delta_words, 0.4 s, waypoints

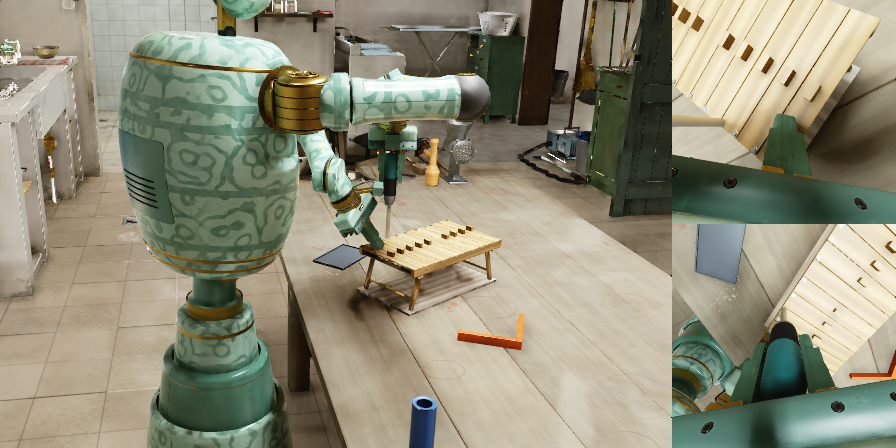R 141 477 1666, 0 100 0, 100 0 -5, 31. L 112 616 1587, 56 82 13, -41 41 -81, 0. Base. Camera 1507, 1 34 94, 100 -2 0

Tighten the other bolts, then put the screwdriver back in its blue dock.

R down 5 close 31 L down 1 away 1 tipaway 0 open 2
